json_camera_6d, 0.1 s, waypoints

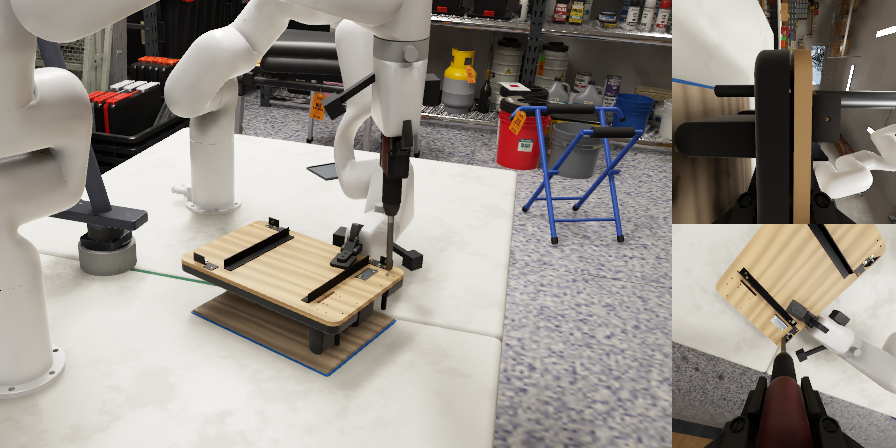R 86 -98 1026, -1 88 48, -18 -47 86, 34. L 13 73 1140, -39 37 -84, 4 -91 -42, 24. Camera 610, 5 -91 -40
{"right": {"position": [0.086, -0.098, 1.026], "rotation": [-0.983, 0.076, -0.169, -0.184, -0.471, 0.863], "gripper": 0.034}, "left": {"position": [0.013, 0.073, 1.140], "rotation": [0.920, 0.199, -0.337, 0.043, -0.907, -0.419], "gripper": 0.024}}

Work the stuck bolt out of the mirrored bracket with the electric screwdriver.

{"right": {"position": [0.086, -0.096, 1.024], "rotation": [-0.985, 0.061, -0.164, -0.173, -0.483, 0.858], "gripper": 0.001}, "left": {"position": [0.009, 0.078, 1.142], "rotation": [0.922, 0.197, -0.333, 0.030, -0.894, -0.446], "gripper": 0.000}}
